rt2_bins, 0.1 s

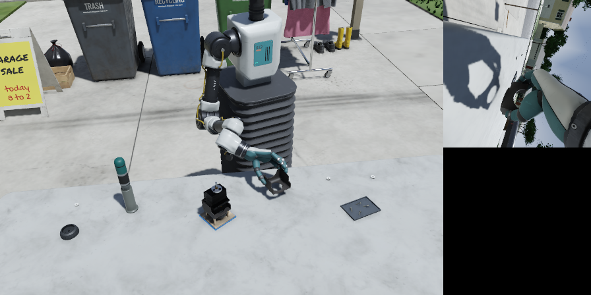R 521 -164 822, 86 11 -49, -12 99 1, 70, tips 15 7 125, 21 92 126, 4 93 125, -13 92 122, -28 89 109. Base. Camera 1505 -659 1750, -78 24 -58, 33 94 -6

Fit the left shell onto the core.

0 128 129 128 128 128 128 107 128 128 128 128 128 128 128 128 128 128 128 128 128 128 128 131 143 128
